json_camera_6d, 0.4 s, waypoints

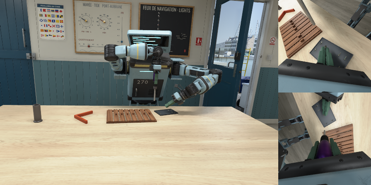R 113 -76 1247, -4 97 24, 10 24 -97, 34. L 201 94 1272, -77 55 32, 53 27 80, 2. Base. Camera 1194, 4 -97 -23
{"right": {"position": [0.113, -0.076, 1.247], "rotation": [0.994, 0.016, 0.108, 0.102, 0.239, -0.966], "gripper": 0.034}, "left": {"position": [0.201, 0.094, 1.272], "rotation": [-0.357, -0.790, 0.499, 0.531, 0.268, 0.804], "gripper": 0.002}, "base": [0.000, 0.000, 0.000]}

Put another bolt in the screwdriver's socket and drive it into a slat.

{"right": {"position": [0.148, -0.075, 1.252], "rotation": [0.981, -0.010, 0.194, 0.191, 0.237, -0.953], "gripper": 0.000}, "left": {"position": [0.196, 0.097, 1.277], "rotation": [-0.507, -0.855, -0.107, 0.171, -0.221, 0.960], "gripper": 0.000}, "base": [0.001, 0.000, 0.000]}
